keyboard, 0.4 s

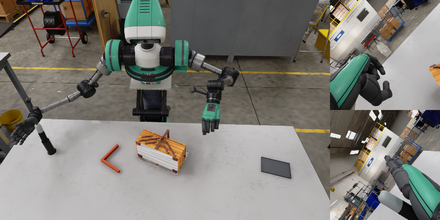R -661 826 741, 83 -21 -53, -56 -15 -82, 29, tips 56 104 75, 27 143 97, 5 153 102, -17 145 97, -40 123 84. L 176 761 650, -2 93 -36, 30 35 89, 8, tips 17 -31 106, 18 -64 108, 6 -44 74, -10 -41 66, -21 -39 59. Base. Camera 1053, -1 69 73, 100 1 0

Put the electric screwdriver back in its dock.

R> a25 r45 w2 x1 L> x1
